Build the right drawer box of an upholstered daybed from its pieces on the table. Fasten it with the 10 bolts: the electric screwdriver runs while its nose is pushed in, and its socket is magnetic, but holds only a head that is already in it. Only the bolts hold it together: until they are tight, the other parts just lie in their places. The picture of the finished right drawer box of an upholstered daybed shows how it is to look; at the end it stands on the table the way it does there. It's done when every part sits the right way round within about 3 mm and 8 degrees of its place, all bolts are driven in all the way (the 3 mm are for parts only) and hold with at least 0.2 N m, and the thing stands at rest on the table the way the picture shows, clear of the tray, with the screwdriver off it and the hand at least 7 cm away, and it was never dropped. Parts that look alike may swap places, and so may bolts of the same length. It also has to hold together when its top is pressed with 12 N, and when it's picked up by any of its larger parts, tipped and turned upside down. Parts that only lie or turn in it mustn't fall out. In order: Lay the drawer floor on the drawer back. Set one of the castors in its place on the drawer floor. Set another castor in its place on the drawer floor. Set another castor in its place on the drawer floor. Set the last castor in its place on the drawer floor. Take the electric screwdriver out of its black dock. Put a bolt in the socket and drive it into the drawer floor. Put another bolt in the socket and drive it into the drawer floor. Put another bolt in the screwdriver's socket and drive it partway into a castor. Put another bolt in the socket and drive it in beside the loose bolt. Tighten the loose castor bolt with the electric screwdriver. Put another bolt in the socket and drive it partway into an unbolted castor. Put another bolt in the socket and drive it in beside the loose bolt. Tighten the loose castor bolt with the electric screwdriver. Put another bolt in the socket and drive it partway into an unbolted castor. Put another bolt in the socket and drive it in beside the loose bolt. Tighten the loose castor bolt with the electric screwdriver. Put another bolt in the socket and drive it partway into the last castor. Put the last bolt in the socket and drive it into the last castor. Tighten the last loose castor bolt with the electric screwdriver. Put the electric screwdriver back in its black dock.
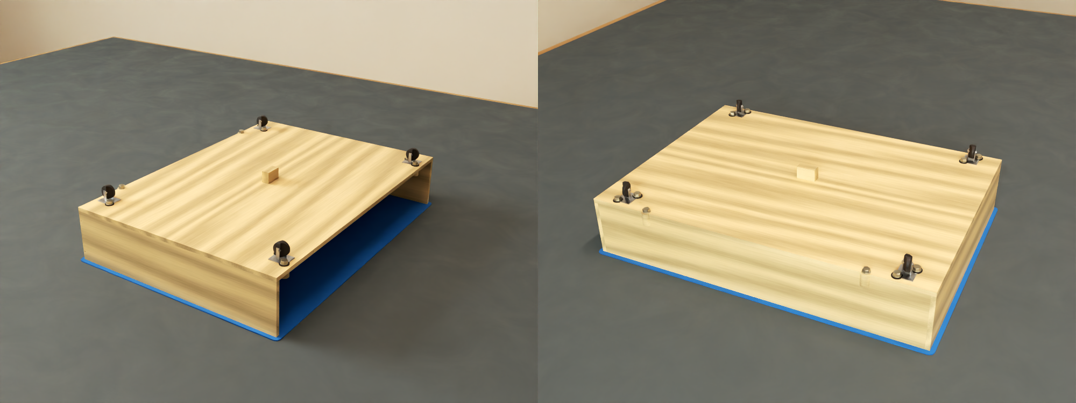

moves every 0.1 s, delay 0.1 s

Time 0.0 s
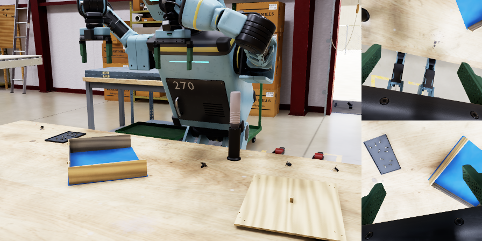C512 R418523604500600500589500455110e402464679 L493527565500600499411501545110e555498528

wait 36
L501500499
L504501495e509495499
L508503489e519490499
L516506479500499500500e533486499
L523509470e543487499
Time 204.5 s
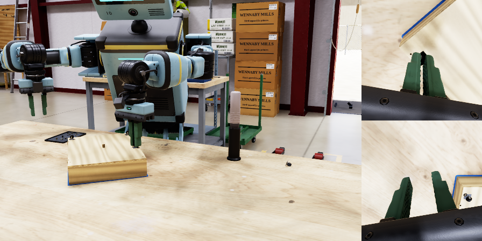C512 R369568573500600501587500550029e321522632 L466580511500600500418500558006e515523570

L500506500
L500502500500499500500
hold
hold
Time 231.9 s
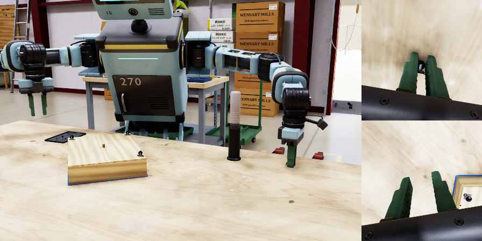C512 R369568573500600501587500550029e321522632 L588602528501600500452501412012e586528603

L500501500500500500496
L500501500500500500508
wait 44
L500496500
L500490500
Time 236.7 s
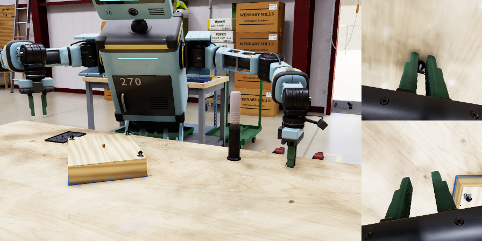C512 R369568573500600501587500550029e321522632 L588602528501600500452501412012e586528603

L500478500
L501468500
L501462500
L500461500
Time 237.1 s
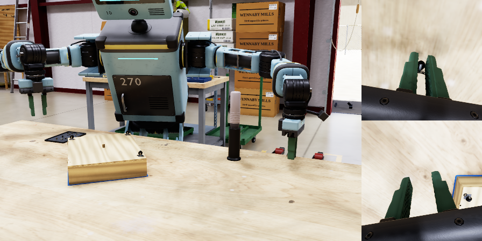C512 R369568573500600501587500550029e321522632 L588593528501600500452500412012e587525605

L500461499
L500461499
L499461500
L499461500
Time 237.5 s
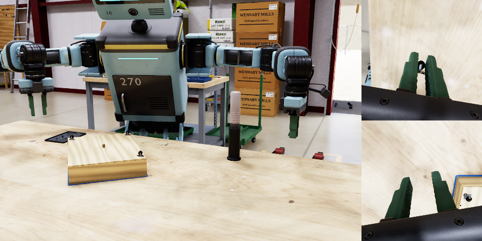C512 R369568573500600501587500550029e321522632 L588575528501600500452500412012e588520606

L499461500
L500461500
L501461499
L500461499
